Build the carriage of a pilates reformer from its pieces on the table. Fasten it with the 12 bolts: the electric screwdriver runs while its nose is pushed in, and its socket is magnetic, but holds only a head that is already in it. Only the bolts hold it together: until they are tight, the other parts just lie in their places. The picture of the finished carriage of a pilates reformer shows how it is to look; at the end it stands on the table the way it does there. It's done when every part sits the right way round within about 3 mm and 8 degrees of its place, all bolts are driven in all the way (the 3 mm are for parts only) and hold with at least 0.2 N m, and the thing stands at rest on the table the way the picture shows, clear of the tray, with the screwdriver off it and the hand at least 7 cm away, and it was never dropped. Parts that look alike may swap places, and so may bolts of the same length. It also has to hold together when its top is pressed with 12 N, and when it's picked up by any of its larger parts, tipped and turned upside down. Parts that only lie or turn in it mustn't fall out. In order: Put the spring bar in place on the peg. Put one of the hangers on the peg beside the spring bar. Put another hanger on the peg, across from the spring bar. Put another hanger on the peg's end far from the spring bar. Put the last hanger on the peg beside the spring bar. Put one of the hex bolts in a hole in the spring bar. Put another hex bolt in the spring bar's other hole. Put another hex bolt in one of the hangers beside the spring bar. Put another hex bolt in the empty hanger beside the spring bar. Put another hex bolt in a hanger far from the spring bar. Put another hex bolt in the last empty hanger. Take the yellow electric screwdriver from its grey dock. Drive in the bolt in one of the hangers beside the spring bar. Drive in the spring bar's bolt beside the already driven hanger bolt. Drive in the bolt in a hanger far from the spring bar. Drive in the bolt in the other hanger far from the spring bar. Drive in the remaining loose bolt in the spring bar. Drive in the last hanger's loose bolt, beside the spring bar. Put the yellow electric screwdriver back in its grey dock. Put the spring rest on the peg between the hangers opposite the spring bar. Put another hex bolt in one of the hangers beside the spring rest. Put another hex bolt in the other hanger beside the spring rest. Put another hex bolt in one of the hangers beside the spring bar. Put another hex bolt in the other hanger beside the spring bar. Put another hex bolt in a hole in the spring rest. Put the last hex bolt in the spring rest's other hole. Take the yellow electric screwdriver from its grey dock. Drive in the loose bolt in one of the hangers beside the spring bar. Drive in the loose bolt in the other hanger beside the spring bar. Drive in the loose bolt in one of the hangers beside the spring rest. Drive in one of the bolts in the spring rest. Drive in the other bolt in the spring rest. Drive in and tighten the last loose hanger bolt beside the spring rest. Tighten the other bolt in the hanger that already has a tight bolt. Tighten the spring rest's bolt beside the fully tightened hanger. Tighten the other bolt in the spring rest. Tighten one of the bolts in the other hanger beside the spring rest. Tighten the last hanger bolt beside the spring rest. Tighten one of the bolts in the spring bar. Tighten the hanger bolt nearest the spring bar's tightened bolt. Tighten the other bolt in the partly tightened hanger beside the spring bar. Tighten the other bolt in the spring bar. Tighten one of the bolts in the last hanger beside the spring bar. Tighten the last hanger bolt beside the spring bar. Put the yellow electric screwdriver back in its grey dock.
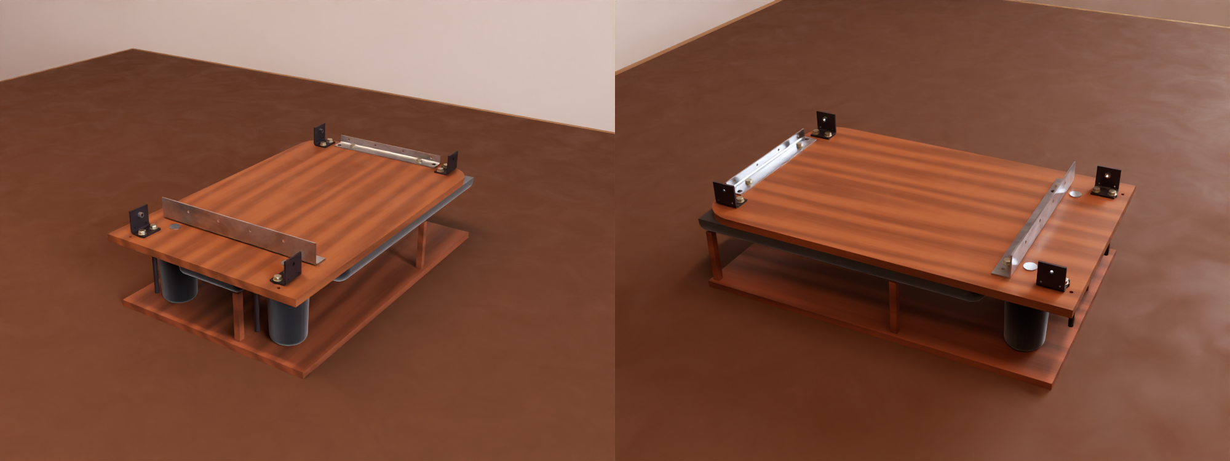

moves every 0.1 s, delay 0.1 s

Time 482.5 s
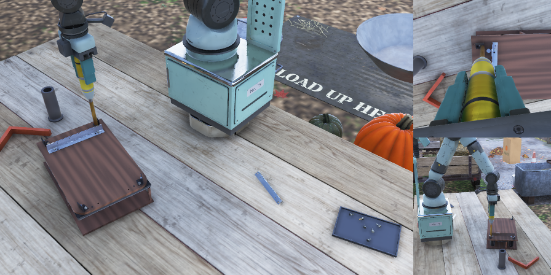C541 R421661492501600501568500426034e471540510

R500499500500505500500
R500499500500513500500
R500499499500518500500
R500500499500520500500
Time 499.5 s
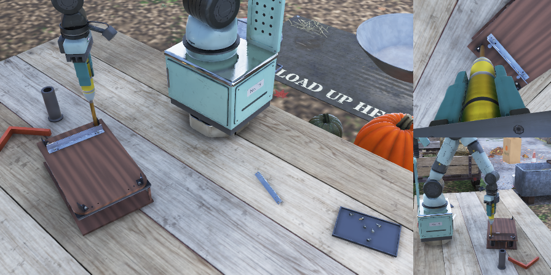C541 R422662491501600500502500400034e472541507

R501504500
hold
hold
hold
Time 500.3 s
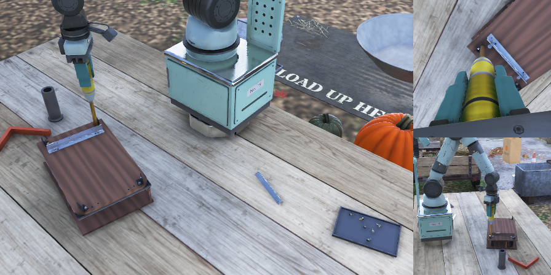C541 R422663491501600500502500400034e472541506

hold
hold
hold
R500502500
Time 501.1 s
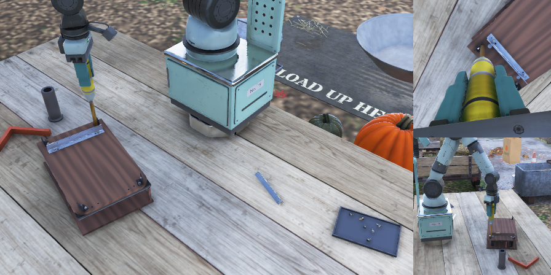C541 R421662491501600500502500400034e472541507

hold
hold
hold
hold
hold
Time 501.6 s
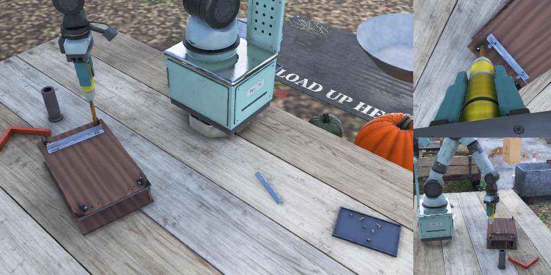C541 R422662491501600500502500400034e472541507

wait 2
R500500500
R500499500
R500497500
R499495499
R499494499
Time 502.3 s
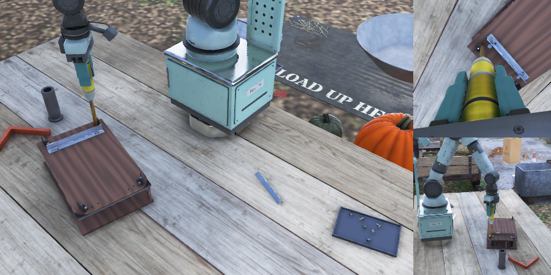C541 R422662491501600500502500400034e472541507

R499490498
R498486497
R496480498
R493476501
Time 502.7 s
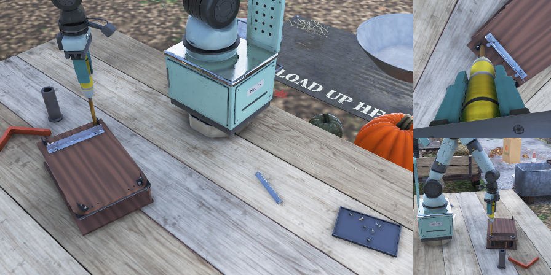C541 R421658490501600500502500400034e474540508

R487476508
R480478515
R473484523
R466490528
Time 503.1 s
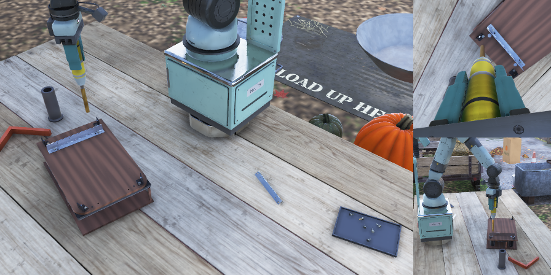C541 R416649493501600500502500400034e477538511

R463496532
R462499533
R463500533501500500500
R463500535
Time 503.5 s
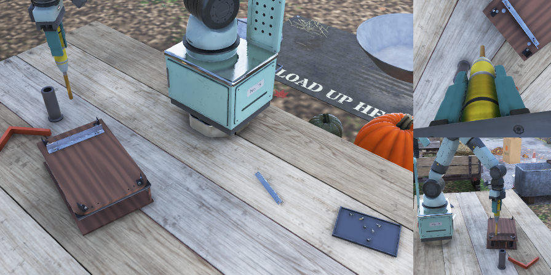C541 R402647505501600499502499400034e468541512

R463499534
R462499533
R468502527
R476505523
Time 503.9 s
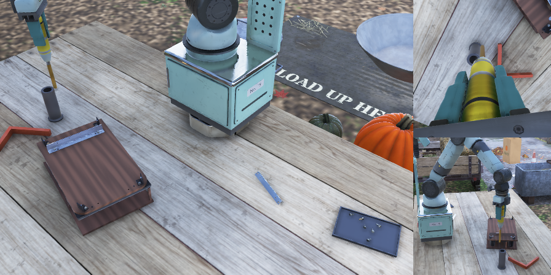C541 R387647519502600500502500400034e456547514

R485506514
R492505506
R496503500
R499501500
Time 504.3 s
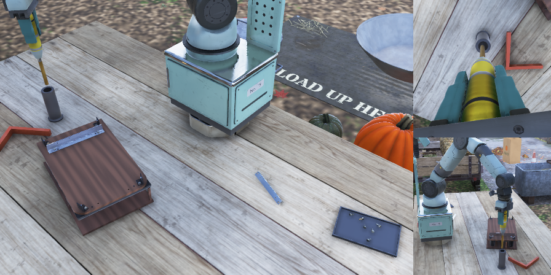C541 R379649525501600500502500400034e450551516

hold
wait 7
R500500500
R500501500
R500504499
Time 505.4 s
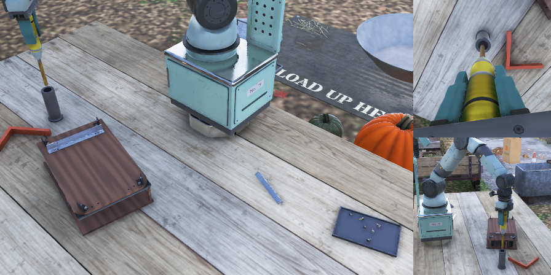C541 R379650525501600500502500400034e450551516

R500508499
R500514499
R500520500
R500527500
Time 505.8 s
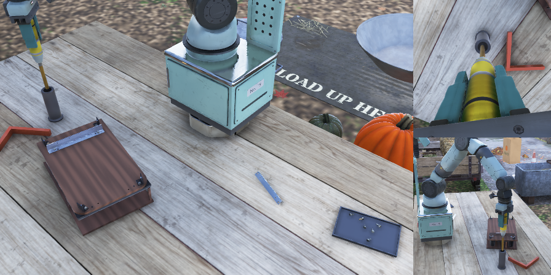C541 R379654525501600500502500400034e448552516

R500533500
R500535500
R500533500
R501530500
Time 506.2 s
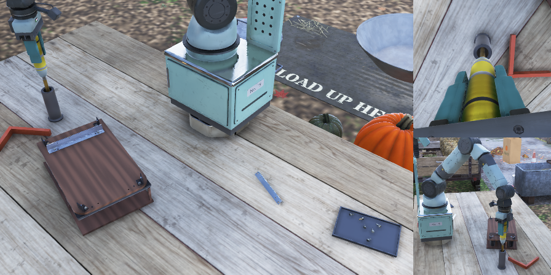C541 R379667525501600500502500400034e442557516

R500524500
R500517500
R500511500
R500506500
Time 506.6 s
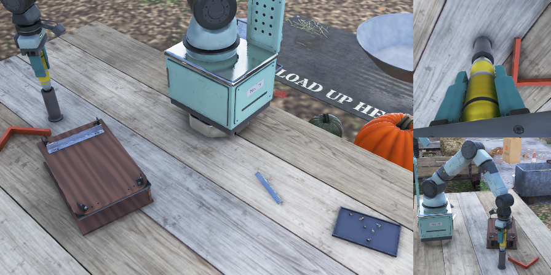C541 R379677525501600500502500400034e437562515

R500504500
R500502500
hold
hold
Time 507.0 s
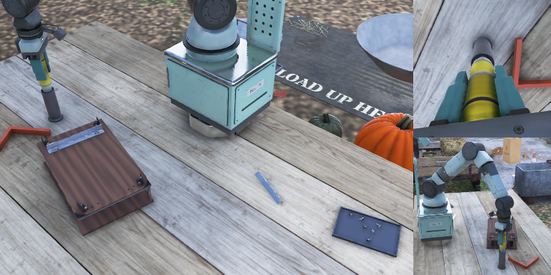C541 R379680525501600500502500400034e436563515

hold
hold
Re500499506
R501500500500500499528
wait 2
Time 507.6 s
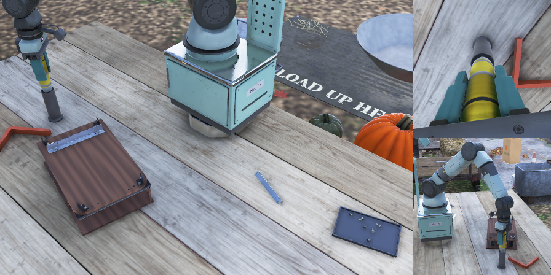C541 R379680525501600500502500400034e436563517

hold
hold
hold
R501500500
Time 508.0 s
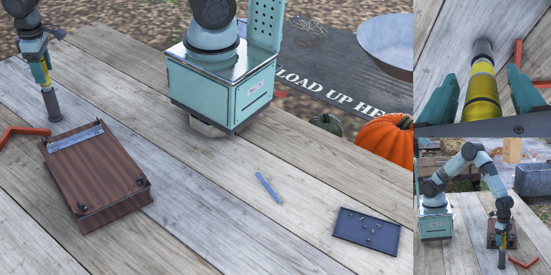C541 R379680525502600500502500400062e436563517

R505499500
R512497500
R520494500
R527491500
R532488500
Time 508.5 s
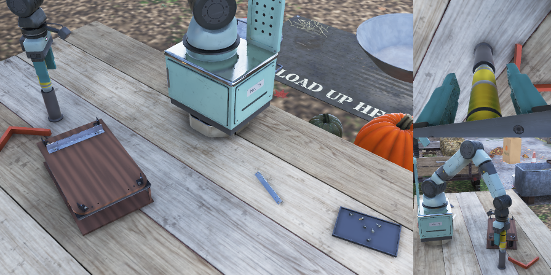C541 R384679525502600500502500400062e439560517

R533486500
R533484501
R528484501
R521488501
